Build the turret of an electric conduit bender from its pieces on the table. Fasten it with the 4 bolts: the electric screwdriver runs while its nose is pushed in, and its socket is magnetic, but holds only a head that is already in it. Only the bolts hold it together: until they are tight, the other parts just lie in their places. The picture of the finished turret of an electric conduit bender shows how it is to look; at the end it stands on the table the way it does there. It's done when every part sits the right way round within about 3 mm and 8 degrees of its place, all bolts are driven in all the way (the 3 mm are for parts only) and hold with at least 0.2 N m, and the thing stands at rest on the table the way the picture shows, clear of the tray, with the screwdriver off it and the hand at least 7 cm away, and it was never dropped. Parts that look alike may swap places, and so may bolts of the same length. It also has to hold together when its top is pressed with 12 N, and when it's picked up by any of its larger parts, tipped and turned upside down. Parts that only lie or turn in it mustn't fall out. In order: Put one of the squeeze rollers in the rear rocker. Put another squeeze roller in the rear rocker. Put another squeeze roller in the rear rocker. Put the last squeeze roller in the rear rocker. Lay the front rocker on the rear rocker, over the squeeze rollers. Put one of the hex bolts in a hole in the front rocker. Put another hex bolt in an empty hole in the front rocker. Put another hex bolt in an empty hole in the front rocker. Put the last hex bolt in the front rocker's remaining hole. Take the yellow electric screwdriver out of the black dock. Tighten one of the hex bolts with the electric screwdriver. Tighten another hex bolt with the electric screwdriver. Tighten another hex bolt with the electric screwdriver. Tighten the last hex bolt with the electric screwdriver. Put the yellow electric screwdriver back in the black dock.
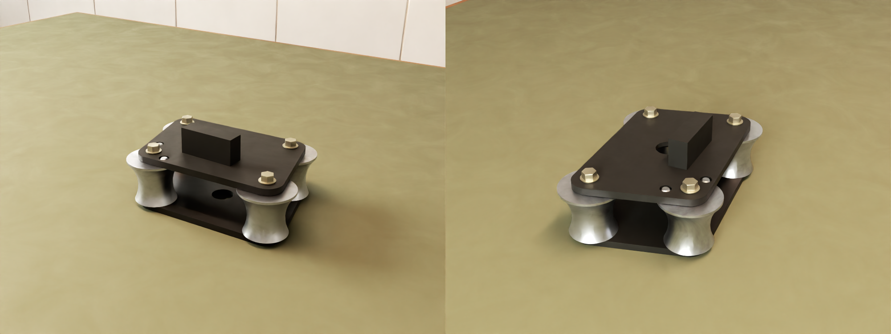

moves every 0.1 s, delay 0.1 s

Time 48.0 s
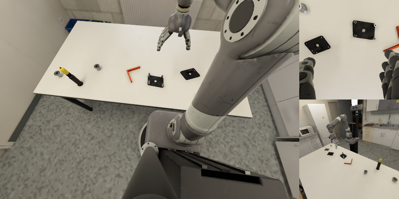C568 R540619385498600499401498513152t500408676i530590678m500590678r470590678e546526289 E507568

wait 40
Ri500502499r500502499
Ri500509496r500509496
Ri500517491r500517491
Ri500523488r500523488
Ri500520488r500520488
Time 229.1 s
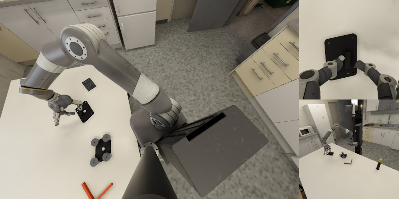C568 R371680297504599484418494443029t500473676i530625656m500525678r470625657e453561320 E470568

R501522503
R500519501
R500514500
R500507500
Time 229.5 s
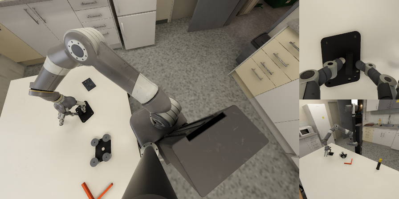C568 R372688298504599484418494443029t500473676i530625656m500525678r470625657e451565322 E470568

hold
hold
Rt500505500m500495500
hold
Rt500505500m500494500
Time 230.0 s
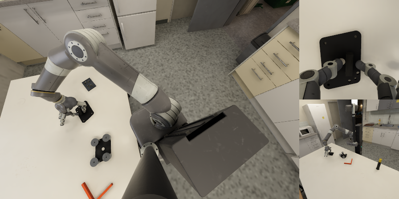C568 R371689298504599484418494443028t500473676i530625656m500525678r470625657e451566322 E470568

Rt500505500m500494500
Rt500505500m500494500
Rt500505500m500494500
Rt500505500m500499500
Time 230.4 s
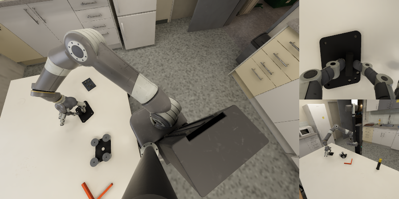C568 R371689298504599484418494443015t500480676i530625656m500518679r470625657e451566322 E470568

Rt500503499i500499501m500495498
Rt500510496i500494505m500483493r500497503
Rt500516492i500493506m500472486r500493506
Rt500519491i500493506m500469484r500491508
Rt500519491i500492506m500469484r500492506
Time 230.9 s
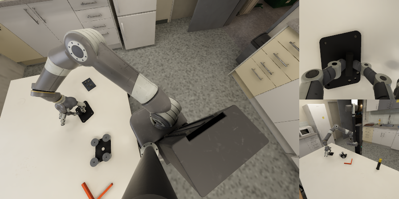C568 R371689298504599484418494443010t500482676i530621660m500516678r470622659e451566322 E470568

Ri500492506r500492506
Ri500492506r500493505
Ri500492505r500497502
Ri500492505
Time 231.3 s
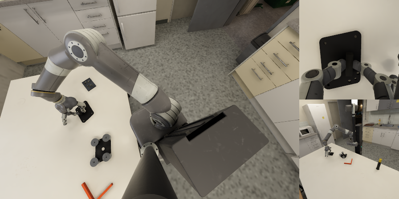C568 R371689298504599484418494443009t500483675i530612667m500515678r470609670e451566322 E470568

Ri500492505
Ri500492505
Ri500494503
Ri500497501
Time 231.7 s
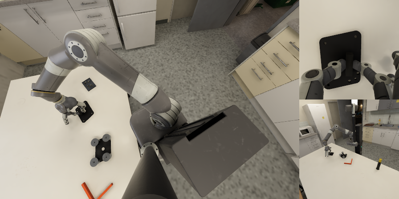C568 R371689298504599484418494443009t500483675i530602673m500515678r470605672e451566322 E470568

Ri500499500
Ri500497501
Ri500496502
hold
hold
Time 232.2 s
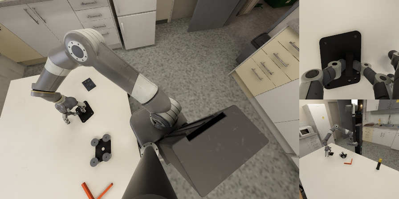C568 R371689298504599484418494443009t500483675i530596676m500515678r470605672e451566322 E470568

hold
Ri500499500
hold
hold
hold
hold
hold
hold
hold
hold
hold
hold
Rm500470485
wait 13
Rr500503498
hold
hold
hold
hold
hold
hold
hold
hold
hold
hold
hold
R500497501
R500489501
R501478500501498500500
R502464495501493500500
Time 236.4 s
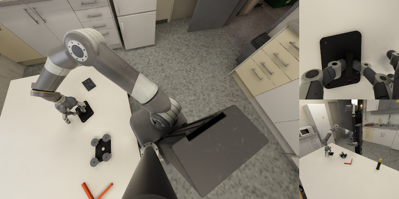C568 R372688298504599484418494443009t500482676i530594676m500515678r470605672e451565322 E470568

R504457489500487500500
R506466482500479500500t500520491
R508480476501472499500
R509489473501470499500
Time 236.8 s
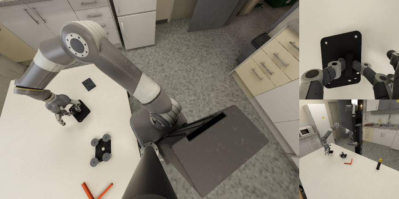C568 R373673294506599485431493428009t500482676i530594676m500515678r470605672e455558319 E470568

R509490473501470499500
R510490474501470499500
R510491474501470499500
R512492474501470500500
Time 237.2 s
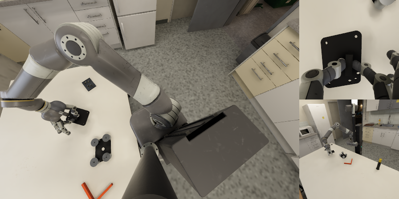C568 R378670282513599491471495404010t500482676i530594676m500515678r470605672e454557314 E470568

R515492473501470500500e500495492
R518491474501470499500
R520492474501470499500
R523491474501470500500
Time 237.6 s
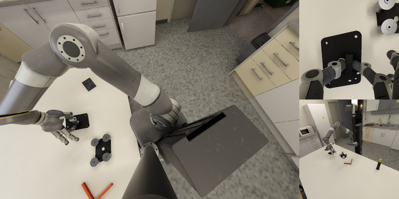C568 R384667271516599499518496402010t500482676i530594676m500515678r470606672e454555310 E470568

R525491474500470500500m500471486
R528491475500470500500
R530491475501471501500
R533491474501471501500
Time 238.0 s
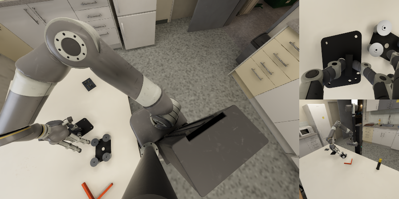C568 R395665260514599506561496421010t500482676i530594676m500515678r470606672e458549306 E470568

R535492474500470500500
R537492475500470500500
R537492475501471500500
R537492476501472500500
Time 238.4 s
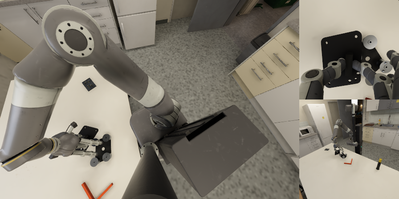C568 R409662249509599512590498457010t500482676i530594676m500515678r470606672e464543302 E470568

R534495477500473500500e510492497
R528501482499478500500
R521507486499483500500
R514511490500489500500
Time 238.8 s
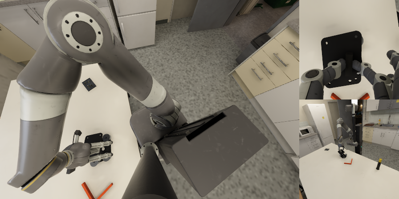C568 R423662239503599515600498496010t500482676i530594676m500515678r470606672e468539300 E470568

R509513494500493500500
R504515497
R502515499500498500500
R501513499
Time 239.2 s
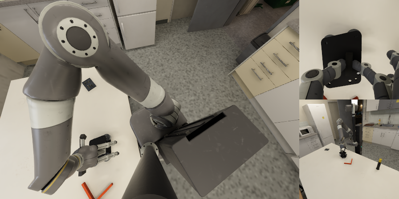C568 R427669236501599516600498509010t500482676i530594676m500515678r470606672e465541298 E470568

R501509500
R501503500
hold
hold
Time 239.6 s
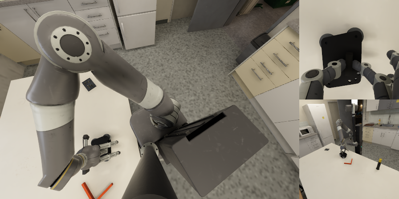C568 R428674236501599516599497510010t500482676i530594676m500515678r470606672e462544298 E470568

hold
hold
R500498500500500501500
hold
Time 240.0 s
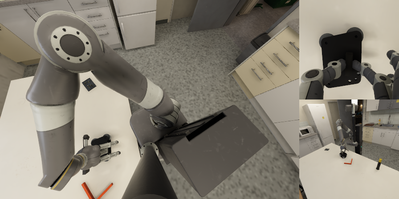C568 R428674236501599516600498510010t500482676i530594676m500515678r470606672e462544298 E470568

hold
hold
hold
hold
hold
hold
Rt500521490
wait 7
R501499500500500503500
R501503501500500505500
R501503501500499505500
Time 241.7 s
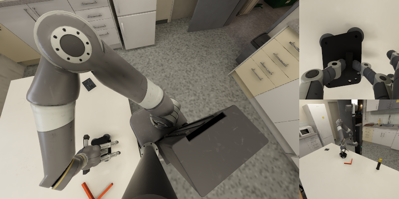C568 R428674236499599516600499510010t500482676i530594676m500515678r470606672e462543297 E470568

R500500500
hold
hold
hold
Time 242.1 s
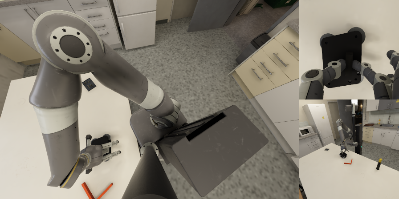C568 R428676236495599516599503511010t500482676i530594676m500515678r470606672e463543296 E470568

Rm500472487
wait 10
R501500500
R501502500e501505501
R500501500
hold
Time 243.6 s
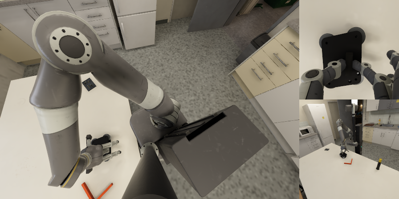C568 R428676236495599516599503511010t500482676i530594676m500515678r470606672e462543297 E470568

hold
hold
hold
hold
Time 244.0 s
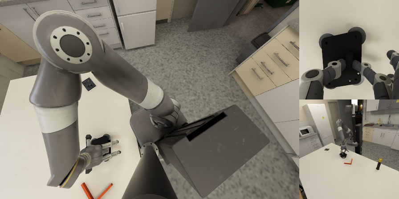C568 R428676236495599516599503510010t500482676i530594676m500515678r470606672e462543297 E470568

R501500500t500513495m500482493r500501499
Rt500502499m500497499r500501500
Rt500499500i500502499m500501500r500502499
Rt500494501m500507501
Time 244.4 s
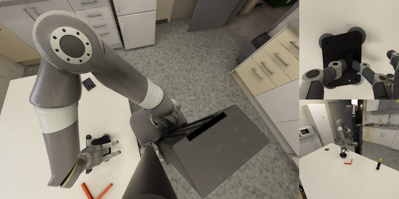C568 R427676236495599516599504511006t500484675i530594676m500513677r470605673e462543297 E470568

Rt500494500m500507500
Rt500490500i500512494m500510500r500507495
Ri500520489r500510493
Rt500495500i500520488
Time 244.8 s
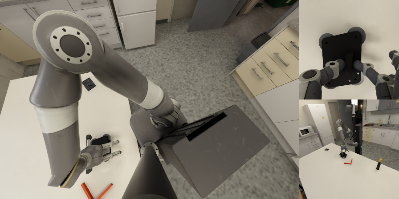C568 R428676236495599516599504511023t500476676i530602673m500522678r470610669e462543297 E470568

Ri500516489r500509493
Ri500510492r500507494
R500496500i500507494r500506495
R500488500r500505496
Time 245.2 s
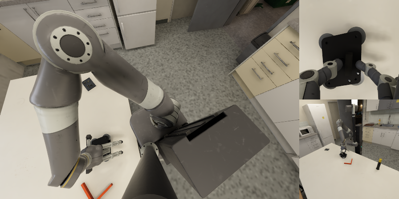C568 R428676236495599516599504511029t500473676i530622660m500526678r470619662e462543297 E470568

R500483500i500504496r500505496
R501484500
R501488500
R500494501i500504496
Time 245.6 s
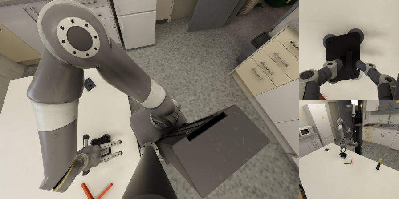C568 R428669236494599516599504510030t500473676i530622660m500526678r470624658e467540297 E470568

Rr500501499
R500500500i500505496
hold
Ri500503497
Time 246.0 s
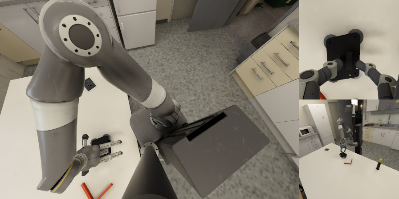C568 R428668236495599516599504511030t500473676i530624658m500526678r470625657e468539298 E470568

hold
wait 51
R500499500
R500491500
R499481502500501500500
